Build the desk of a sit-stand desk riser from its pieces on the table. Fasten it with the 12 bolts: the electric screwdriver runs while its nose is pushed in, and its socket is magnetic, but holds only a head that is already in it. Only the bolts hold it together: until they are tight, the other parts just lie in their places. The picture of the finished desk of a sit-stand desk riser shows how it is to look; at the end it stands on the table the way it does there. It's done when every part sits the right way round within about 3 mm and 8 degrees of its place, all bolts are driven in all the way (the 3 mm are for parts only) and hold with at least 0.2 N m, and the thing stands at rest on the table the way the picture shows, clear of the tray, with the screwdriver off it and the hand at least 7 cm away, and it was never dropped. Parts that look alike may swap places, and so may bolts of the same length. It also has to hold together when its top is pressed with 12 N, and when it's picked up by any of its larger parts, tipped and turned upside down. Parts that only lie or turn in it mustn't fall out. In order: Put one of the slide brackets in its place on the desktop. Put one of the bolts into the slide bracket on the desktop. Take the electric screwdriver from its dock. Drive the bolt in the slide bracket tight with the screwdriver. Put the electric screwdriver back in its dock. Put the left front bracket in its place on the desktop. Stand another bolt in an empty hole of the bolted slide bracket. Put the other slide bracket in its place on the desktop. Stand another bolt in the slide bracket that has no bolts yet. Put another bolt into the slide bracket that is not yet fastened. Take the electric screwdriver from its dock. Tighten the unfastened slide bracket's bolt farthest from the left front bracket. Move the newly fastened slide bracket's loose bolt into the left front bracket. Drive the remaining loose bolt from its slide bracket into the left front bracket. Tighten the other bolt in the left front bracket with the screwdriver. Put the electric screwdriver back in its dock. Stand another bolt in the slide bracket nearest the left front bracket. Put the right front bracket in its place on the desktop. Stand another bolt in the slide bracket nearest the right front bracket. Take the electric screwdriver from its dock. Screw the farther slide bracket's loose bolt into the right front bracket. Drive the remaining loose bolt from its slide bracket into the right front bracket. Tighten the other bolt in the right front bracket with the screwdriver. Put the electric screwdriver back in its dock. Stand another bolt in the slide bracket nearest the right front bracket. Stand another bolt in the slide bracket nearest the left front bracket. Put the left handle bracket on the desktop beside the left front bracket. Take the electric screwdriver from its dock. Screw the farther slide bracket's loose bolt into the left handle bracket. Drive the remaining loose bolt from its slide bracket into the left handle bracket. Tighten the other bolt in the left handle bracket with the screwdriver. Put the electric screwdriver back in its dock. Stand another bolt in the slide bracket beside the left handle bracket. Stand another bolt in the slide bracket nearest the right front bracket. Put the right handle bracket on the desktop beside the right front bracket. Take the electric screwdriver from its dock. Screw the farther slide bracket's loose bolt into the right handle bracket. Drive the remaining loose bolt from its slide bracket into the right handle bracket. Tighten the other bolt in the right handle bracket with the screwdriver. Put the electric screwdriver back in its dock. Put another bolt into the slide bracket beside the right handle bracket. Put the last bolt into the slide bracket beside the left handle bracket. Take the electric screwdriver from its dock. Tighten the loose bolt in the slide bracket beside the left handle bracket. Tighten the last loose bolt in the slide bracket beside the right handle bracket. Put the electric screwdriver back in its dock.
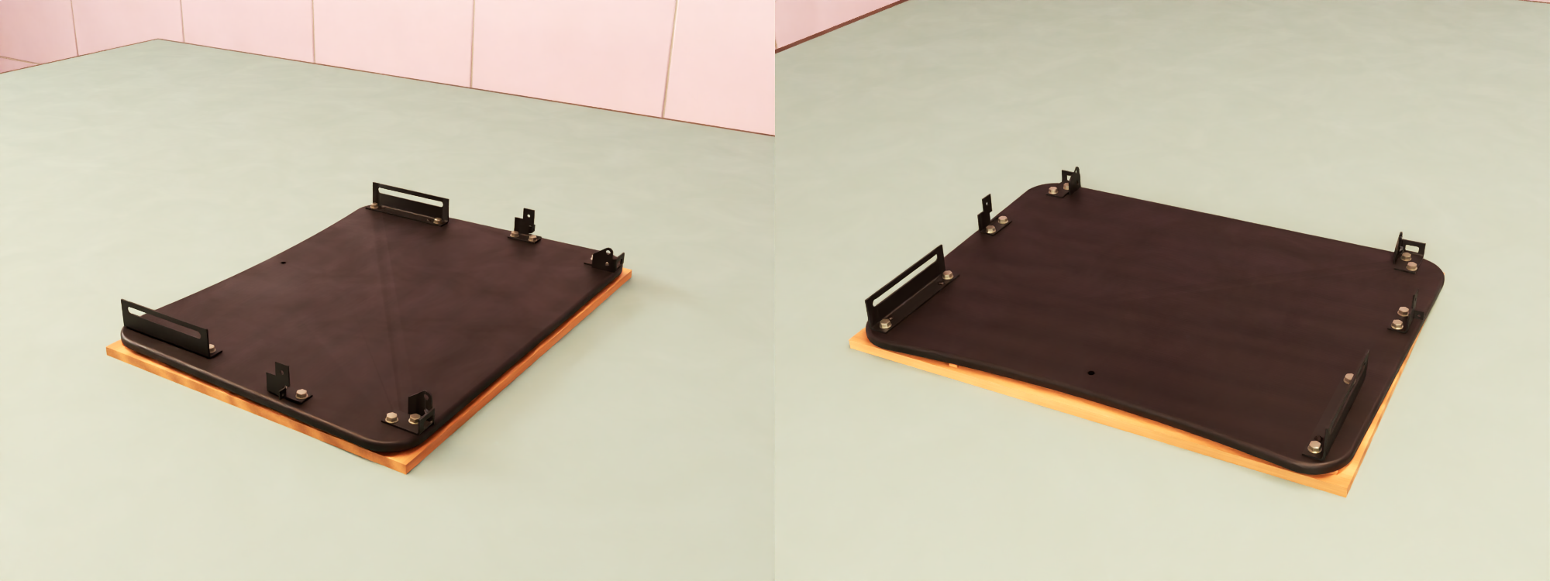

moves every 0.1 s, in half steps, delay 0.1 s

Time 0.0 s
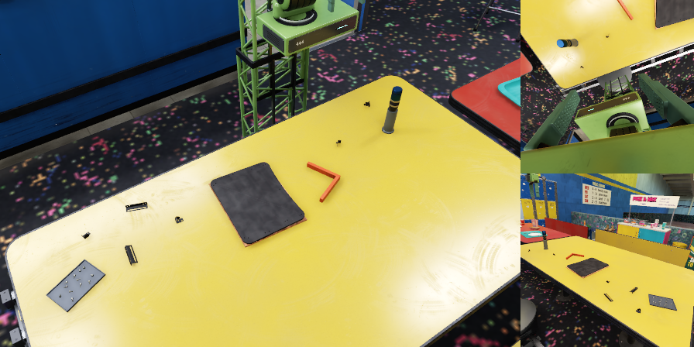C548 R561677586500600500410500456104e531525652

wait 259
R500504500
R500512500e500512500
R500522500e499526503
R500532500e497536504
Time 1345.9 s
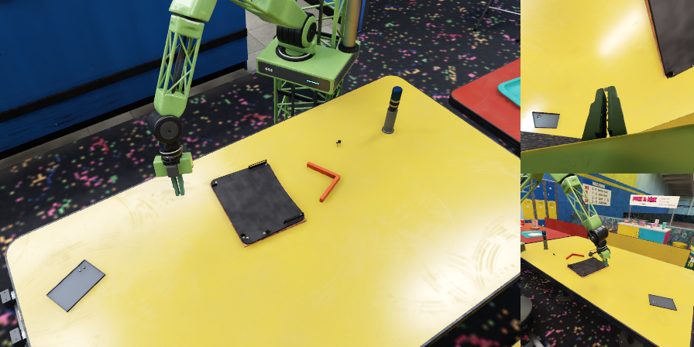C548 R430779476508595470599495510005e461631559

R570510567520490506500
R569514569520490506500
R568516567519490507500
R568516567519488507500
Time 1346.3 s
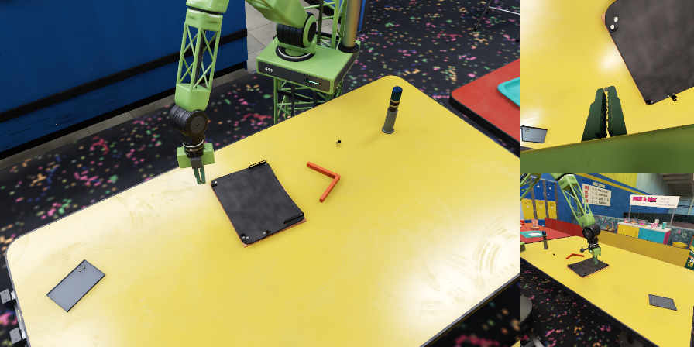C548 R445782491505599484599498516005e470625560

R569518565519486507500
R570522564519486507500
R574522567519486507500
R571524570517486507500
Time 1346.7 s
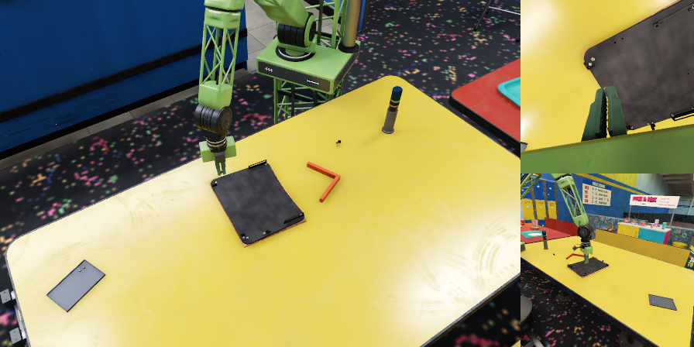C548 R460786505501600497597500526005e480622559

R568526567517486507500
R565528562516484506500
R560530556515484504500
R552530548513486505500
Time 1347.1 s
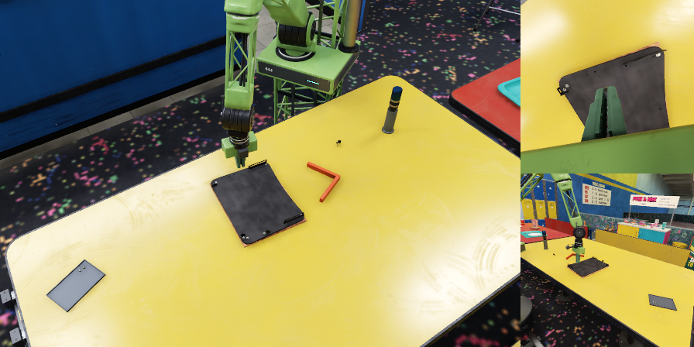C548 R475792519496600508593501537005e489621556

R538528533510490502500
R521526516505496502500
R508518507503498501500
hold
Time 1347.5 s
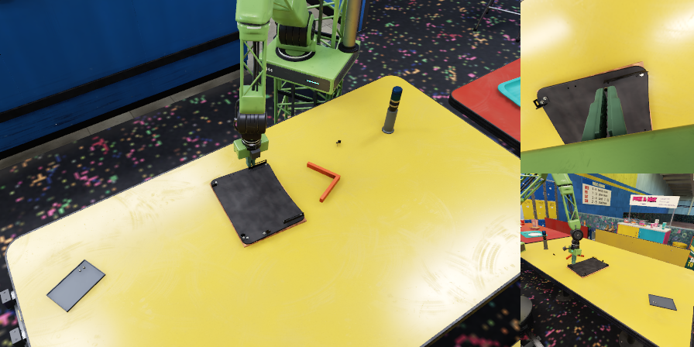C548 R482797525493599514590501543005e495624551

hold
hold
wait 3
R500502500
hold
